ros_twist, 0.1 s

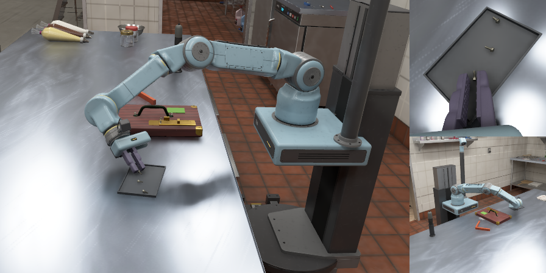R 614 374 18, -49 65 -57, 80 60 0, 11. Base. Camera 579 1364 586, -13 -89 -43, -99 11 7

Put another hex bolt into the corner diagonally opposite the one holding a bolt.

twist: {linear: {x: -0.009, y: -0.006, z: -0.015}, angular: {x: 0.00, y: 0.00, z: 0.00}}
gripper: {position: 0.011}
cmd_vel: {linear: {x: 0.000, y: 0.000}, angular: {z: 0.00}}
